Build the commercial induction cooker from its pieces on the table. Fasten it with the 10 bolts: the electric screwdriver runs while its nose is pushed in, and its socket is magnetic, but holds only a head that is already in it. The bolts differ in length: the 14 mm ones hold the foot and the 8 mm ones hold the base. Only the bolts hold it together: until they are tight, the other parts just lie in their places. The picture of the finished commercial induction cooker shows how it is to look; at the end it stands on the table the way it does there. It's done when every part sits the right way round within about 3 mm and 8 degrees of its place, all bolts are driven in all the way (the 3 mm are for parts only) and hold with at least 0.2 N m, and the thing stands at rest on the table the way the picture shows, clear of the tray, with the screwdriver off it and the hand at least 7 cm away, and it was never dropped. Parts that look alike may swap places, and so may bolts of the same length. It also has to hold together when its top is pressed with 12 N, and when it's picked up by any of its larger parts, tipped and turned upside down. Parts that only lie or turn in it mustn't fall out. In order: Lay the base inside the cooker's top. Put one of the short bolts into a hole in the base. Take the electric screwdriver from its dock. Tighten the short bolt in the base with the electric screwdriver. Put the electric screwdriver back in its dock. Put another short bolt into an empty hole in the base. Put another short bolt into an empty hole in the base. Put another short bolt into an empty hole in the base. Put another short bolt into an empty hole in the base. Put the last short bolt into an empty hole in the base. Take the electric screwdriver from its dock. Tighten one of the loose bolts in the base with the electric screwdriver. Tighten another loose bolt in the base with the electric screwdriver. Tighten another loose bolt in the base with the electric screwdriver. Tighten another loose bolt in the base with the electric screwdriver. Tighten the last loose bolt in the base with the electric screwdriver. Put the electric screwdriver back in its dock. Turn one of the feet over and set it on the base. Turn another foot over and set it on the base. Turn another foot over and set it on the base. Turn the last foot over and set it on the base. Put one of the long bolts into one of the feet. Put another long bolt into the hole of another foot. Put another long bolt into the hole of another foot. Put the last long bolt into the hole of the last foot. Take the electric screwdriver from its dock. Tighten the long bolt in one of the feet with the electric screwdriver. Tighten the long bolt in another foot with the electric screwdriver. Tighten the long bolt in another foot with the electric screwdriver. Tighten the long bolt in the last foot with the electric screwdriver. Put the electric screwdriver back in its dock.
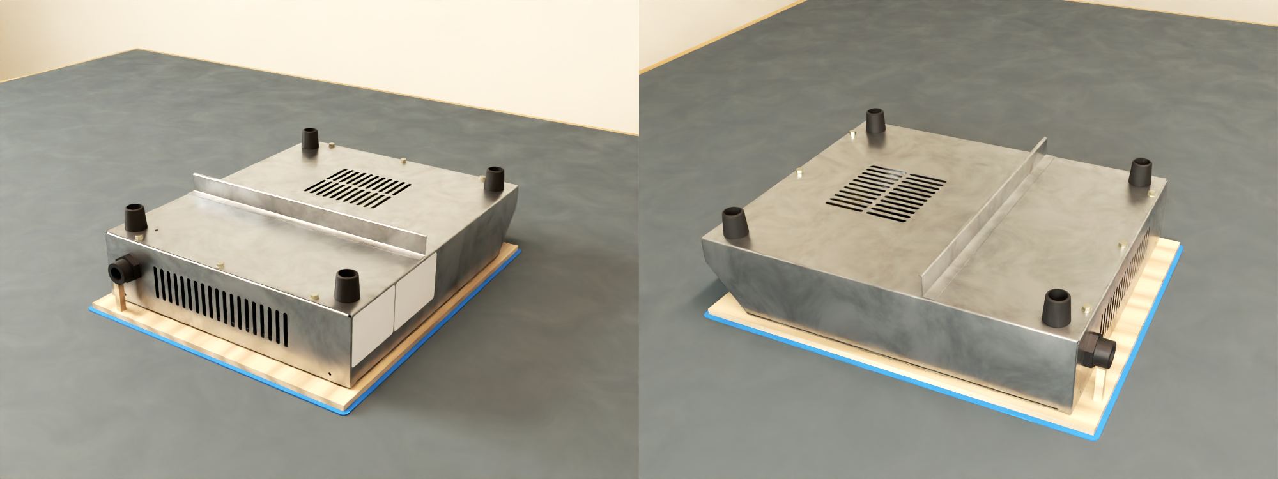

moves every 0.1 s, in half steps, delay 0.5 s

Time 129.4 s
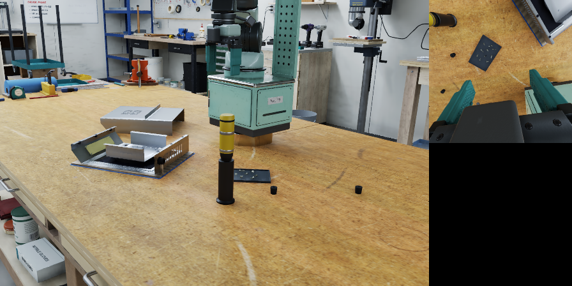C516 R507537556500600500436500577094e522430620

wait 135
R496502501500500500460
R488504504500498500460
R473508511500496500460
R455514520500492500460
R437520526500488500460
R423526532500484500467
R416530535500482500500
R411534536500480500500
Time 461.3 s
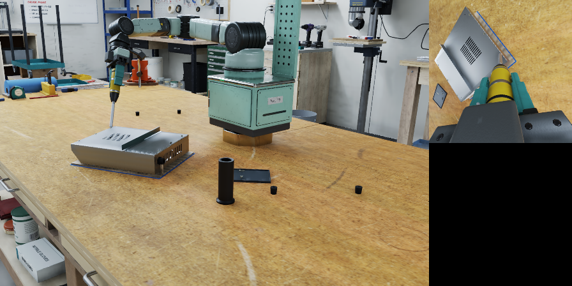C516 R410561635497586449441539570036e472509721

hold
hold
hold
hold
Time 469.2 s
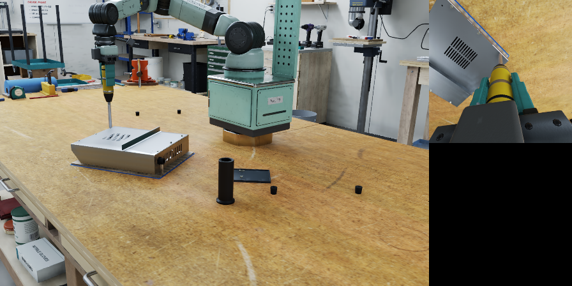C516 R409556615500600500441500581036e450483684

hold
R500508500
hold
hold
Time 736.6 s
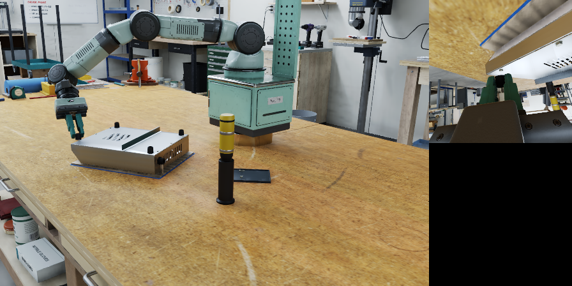C516 R395590571536569437587500550016e441506624

hold
hold
hold
hold
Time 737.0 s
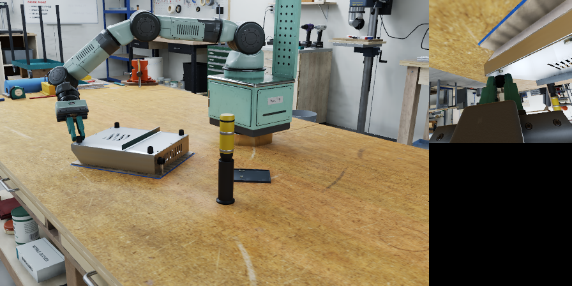C516 R396591569536569437587500550016e441506623

hold
R500502500
hold
R500504500
hold
R500504500
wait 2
R503502500
hold
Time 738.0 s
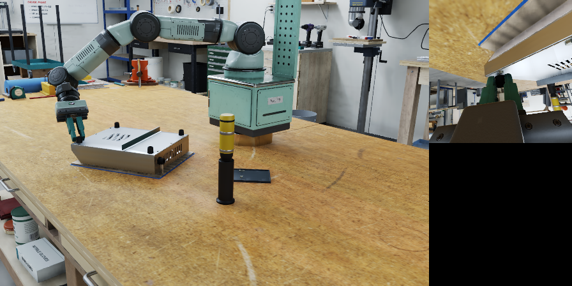C516 R396591569536569437587500550016e441507623

R500500500
hold
hold
hold
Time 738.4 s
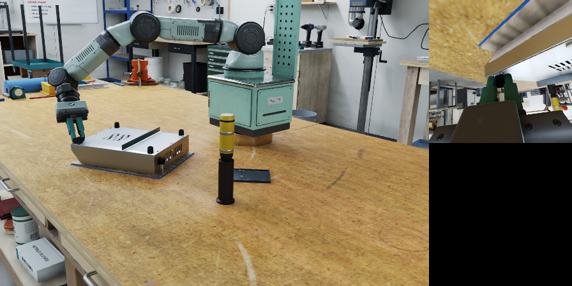C516 R396592569536569437587500550016e441507623

hold
hold
hold
hold
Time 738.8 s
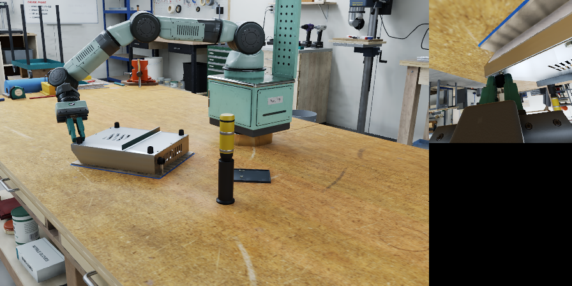C516 R396592569536569437587500550016e441507623

R500500500500500500515
R500500500500500500509
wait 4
R500498500
R500492500
R500484500
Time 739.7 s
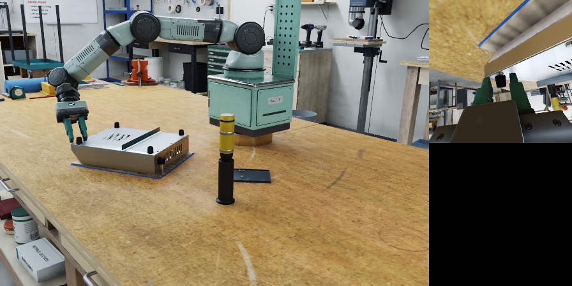C516 R396592569536569437587500550025e441507623

R500474500
R499470498
R499480498
hold
hold
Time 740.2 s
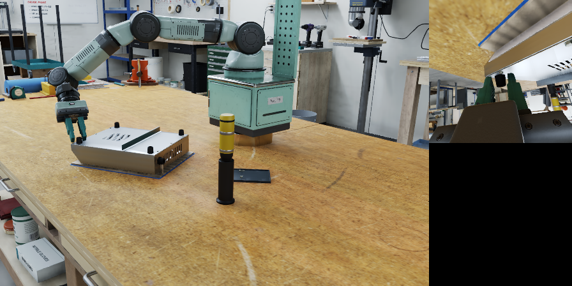C516 R396591569536569437587500550025e441507623

R500500500
hold
hold
hold
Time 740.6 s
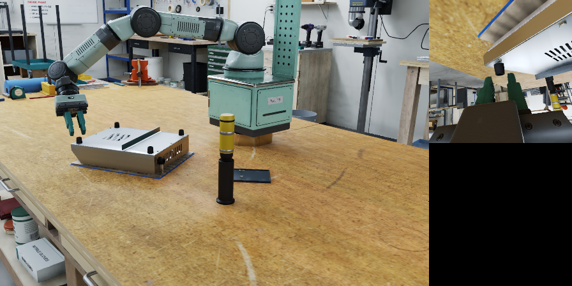C516 R396586569536569437587500550025e442503623

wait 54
R500500500500500500485
R503492498500498500500
R505484496500494500500
R515476490504484502500
R526476485506470505500
R534478479508456507500
R535484480509448508500
R538486480509444508500
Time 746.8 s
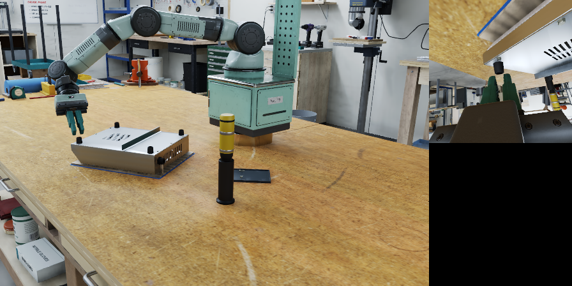C516 R396585569537569437586500551009e442502623

R538488480507444509500
R541492481509442511500
R539492482507444512500
R539494482504444512500
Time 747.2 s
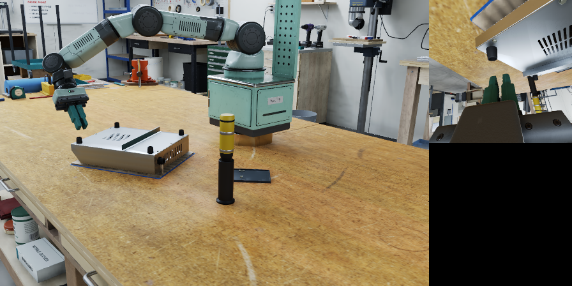C516 R401581566547573451572501570009e443502618

R539494485503444513500
R539496485501444514500
R539496485501444514500
R539496485500444513500
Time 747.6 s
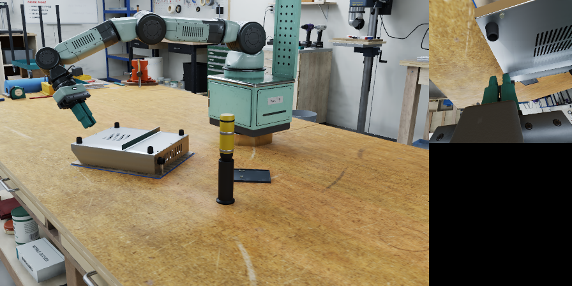C516 R409578562556579476539500592009e447507609

R539496485498444514500
R539498488495446514500
R539498488495446514500
R539500488494446515500
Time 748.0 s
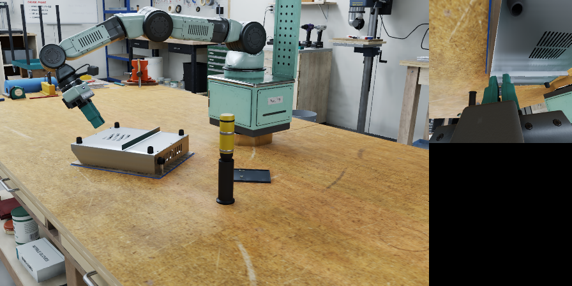C516 R418577558552585503494500600009e454503597

R540500486493444513500
R543500487491444512500
R541500488490446510500
R543500487487446510500e553444489
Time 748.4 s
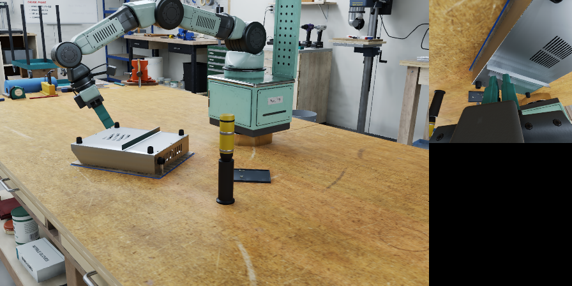C516 R425577555541590517460501592009e461495591

R544500488486446508500
R544500488486446508500
R544502488485444507500
R545502490484446505500
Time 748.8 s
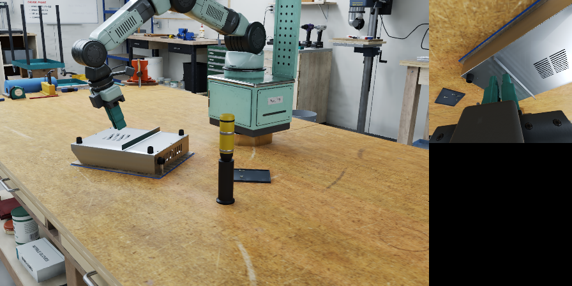C516 R434577553523594525427500569009e472483586

R547500491482446504500
R547500491483446501500
R547502491483446501500
R547502491482446499500
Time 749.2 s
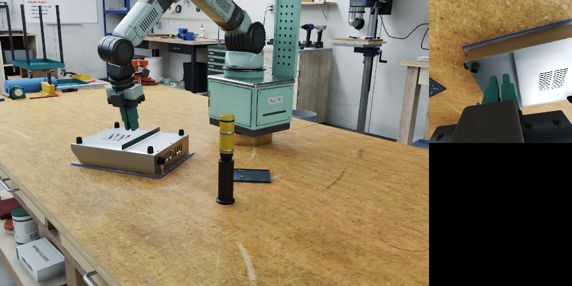C516 R444578550507598520405500530009e483469585

R548502490482446496500
R548504493482448494500
R549504495483446491500
R550504496481446489500
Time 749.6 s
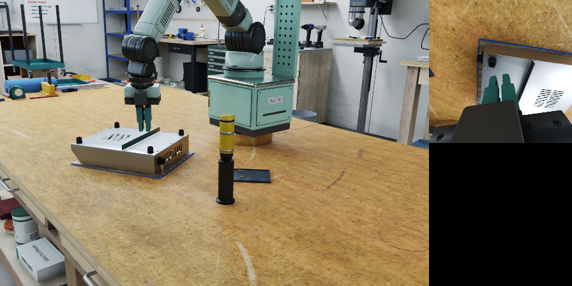C516 R452578549500599511400500496009e486462588

R550506496483448488500
R553506497483448485500
R552506498485448484500
R554506498485448481500
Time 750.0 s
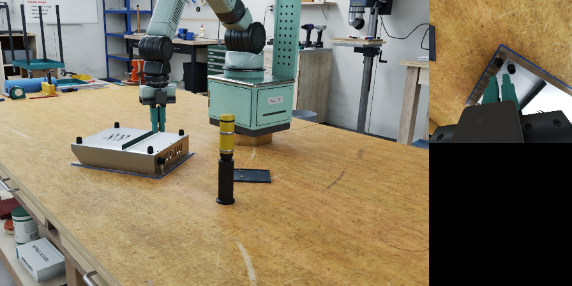C516 R463579547501600497409500458009e486457594

R558508500487450480500
R562510502488450479500
R565512505489450476500
R565516505490452475500
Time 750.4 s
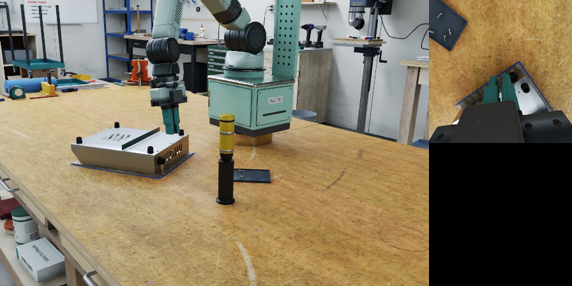C516 R475580546515598487435500424009e476457602

R568518505493452472500
R571520506495454471500
R570522509498458468500
R574526513500460467500
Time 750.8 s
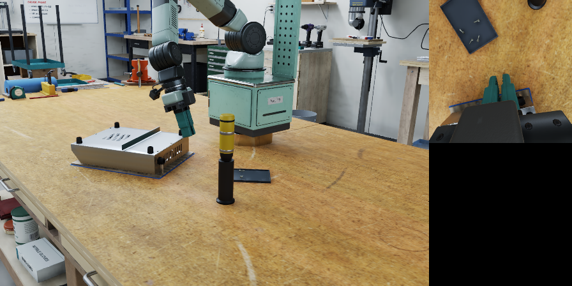C516 R486581546531594487462500408009e468462606

R576530517501464466500
R578538518504470466500
R573548519505476468500
R562552518505484474500
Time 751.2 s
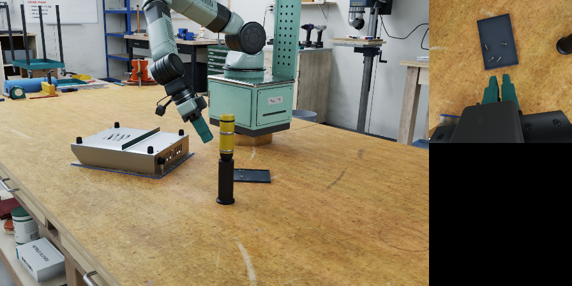C516 R502586548555583499499500400009e457480605

R544552514505492484500
R526542507504496492500
R513530500
R502516499
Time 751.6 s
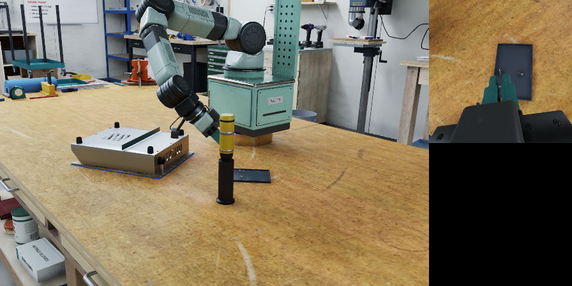C516 R515592551570570514519500402009e454494601

hold
R500502500
hold
hold
